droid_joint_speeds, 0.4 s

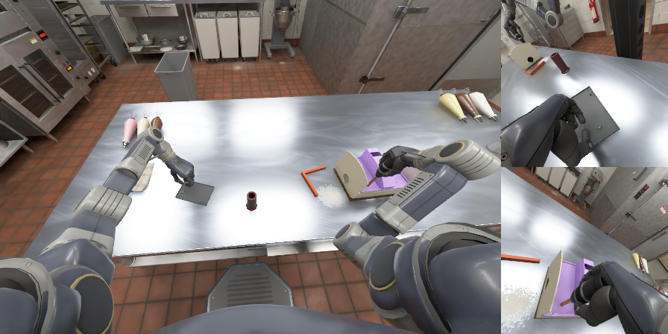R joints 44 32 10 102 15 -100 -27, 414 -506 195, 3 -2 -100, 94 -34 3, 27, tips 16 27 123, 23 70 125, 6 69 124, -10 43 56, -22 41 51. L joints 28 59 -58 32 76 -102 -110, 505 258 31, -15 10 -98, 39 92 4, 3, tips 18 -34 107, 18 -60 108, 6 -44 74, -10 -40 66, -21 -39 59. Torso joints 583. Base. Camera 106 -4 676, 59 -5 -80, -7 -100 0

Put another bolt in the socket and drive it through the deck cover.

[0.00, 0.00, 0.00, 0.00, 0.00, 0.00, 0.00, 0.88, 0.000, 0.000, 0.000, 0.000, 0.000, 0.000, 0.000, 0.000, 0.000, 0.000, 0.000, 0.000, 0.000, 0.000, 0.000, 0.00, 0.00, 0.00, 0.00, 0.00, 0.00, 0.00, 0.97, 0.000, 0.000, 0.000, 0.000, 0.000, 0.000, 0.000, 0.000, 0.000, 0.000, 0.000, 0.000, 0.000, 0.000, 0.000, 0.000, 0.000, 0.000, 0.000]
